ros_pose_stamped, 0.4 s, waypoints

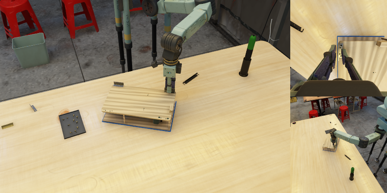R 773 -135 849, 0 0 -100, 85 -53 0, 16. Base. Camera 1670 -549 1713, -70 23 -68, 33 94 -3
pose: {position: {x: 0.7729, y: -0.1346, z: 0.8489}, orientation: {x: 0.874, y: 0.486, z: -0.001, w: 0.000}}
gripper: {position: 0.0161}
base: {forward: 0.0000, left: 0.0000, turn_left: 0.000}

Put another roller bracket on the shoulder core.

pose: {position: {x: 0.7739, y: -0.1343, z: 0.8916}, orientation: {x: 0.874, y: 0.486, z: -0.001, w: 0.000}}
gripper: {position: 0.0299}
